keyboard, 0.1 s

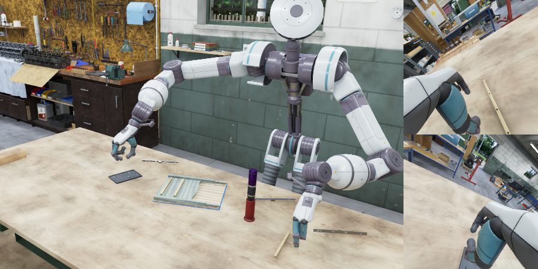R -359 705 1624, 0 100 0, -82 0 -58, 7, tips 24 39 133, 27 78 135, 9 54 93. L 383 792 1140, -1 100 -1, 40 1 92, 42, tips 22 -15 150, 22 -101 151, 9 -54 93. Base. Camera 1608, 1 33 94, 100 -3 0

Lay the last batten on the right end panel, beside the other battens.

R> x1 L> a3 f1 w1 e5 x11 thumb 0 -2 -2 index 1 3 -4
